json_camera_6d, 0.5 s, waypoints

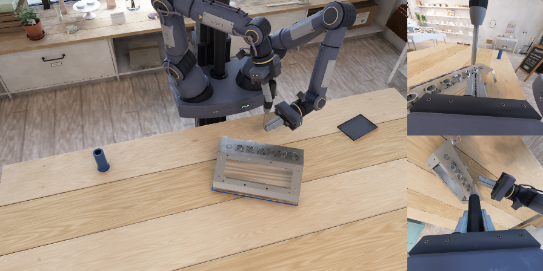R 225 -133 1128, 30 79 54, 60 -60 53, 28. L 241 -30 1280, -85 49 -20, -51 -64 57, 2. Base. Camera 1092, -1 -67 -75
{"right": {"position": [0.225, -0.133, 1.128], "rotation": [-0.743, -0.160, 0.650, 0.597, -0.599, 0.534], "gripper": 0.028}, "left": {"position": [0.241, -0.030, 1.280], "rotation": [-0.148, -0.590, -0.794, -0.507, -0.644, 0.573], "gripper": 0.002}, "base": [0.000, 0.000, 0.000]}

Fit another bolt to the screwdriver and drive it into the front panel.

{"right": {"position": [0.224, -0.134, 1.128], "rotation": [-0.737, -0.163, 0.656, 0.604, -0.594, 0.531], "gripper": 0.000}, "left": {"position": [0.224, -0.025, 1.272], "rotation": [-0.149, -0.593, -0.792, -0.509, -0.641, 0.575], "gripper": 0.000}, "base": [0.000, 0.001, 0.000]}
